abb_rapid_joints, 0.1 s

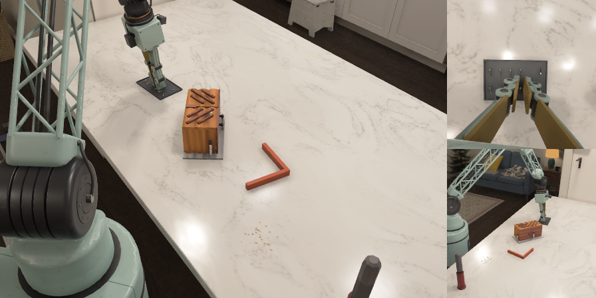R joints -12 41 107 -16 27 -114, 797 129 31, 12 -10 -99, -64 -76 0, 11. Torso joints 11. Base. Camera -384 -426 822, 73 20 -65, 26 -97 0
MoveAbsJ [-12.5,40.9,107.4,-16.1,27.3,-113.6], vmax, fine, tool0;
g_MoveTo 11.1;
Set_torso [11.4];
Set_base [0.0,0.0,0.0];

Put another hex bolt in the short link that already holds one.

MoveAbsJ [-12.5,41.1,107.5,-16.2,27.0,-113.5], vmax, fine, tool0;
Set_base [-0.1,-0.1,0.0];
